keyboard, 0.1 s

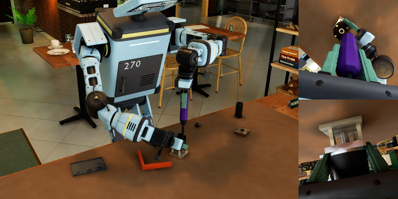R 134 823 1341, 47 57 67, -82 0 57, 60. L 149 603 1318, -2 100 -1, -24 -1 -97, 32. Camera 870, 0 40 91, 100 1 0

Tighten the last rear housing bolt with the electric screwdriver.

R> x6 L> x6
